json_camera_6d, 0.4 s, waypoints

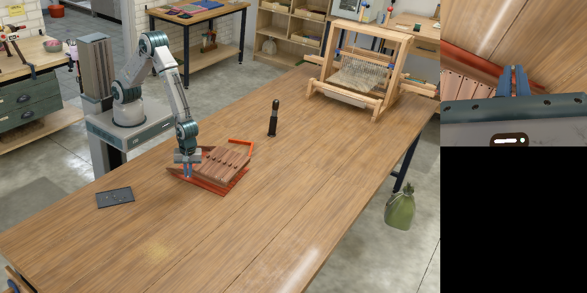R -135 114 1643, -4 80 60, -100 0 -7, 6. Base. Camera 1863, 4 -83 -55
{"arm": {"position": [-0.135, 0.114, 1.643], "rotation": [0.056, 0.597, -0.800, -0.998, 0.000, -0.070], "gripper": 0.006}, "base": [0.000, 0.000, 0.000]}

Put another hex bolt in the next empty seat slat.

{"arm": {"position": [-0.074, 0.098, 1.643], "rotation": [0.280, 0.388, -0.878, -0.960, 0.125, -0.250], "gripper": 0.000}, "base": [0.000, 0.000, 0.000]}
